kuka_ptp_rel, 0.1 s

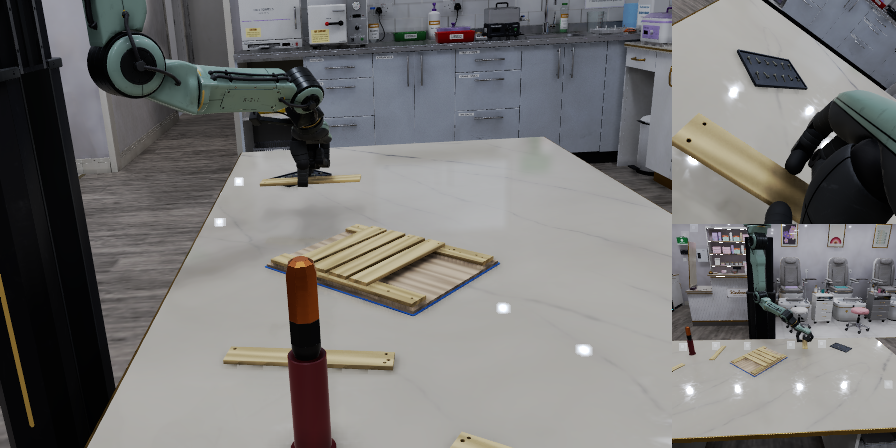R joints -37 -5 88 34 -58 -57, 347 343 67, -1 7 -100, 14 99 7, 17, tips 23 31 128, 23 81 130, 8 54 76, -13 52 68. Torso joints 819. Base. Camera 398 -1089 445, 0 95 -32, 100 -2 -5

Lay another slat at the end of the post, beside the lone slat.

PTP_REL {A1 -0.22, A2 -0.89, A3 0.80, A4 -1.86, A5 2.39, A6 4.45}
GRIP(2.0)
